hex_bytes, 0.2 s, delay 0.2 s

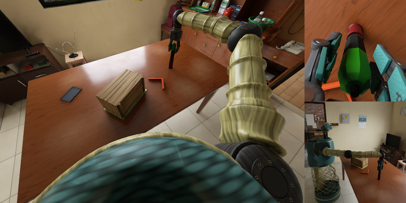R 188 485 922, -1 100 0, 85 1 -52, 52. Base. Head -17 54. Camera 674, 0 81 59, 100 0 0

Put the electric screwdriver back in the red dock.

8047FA7888008008008A4800800800800800
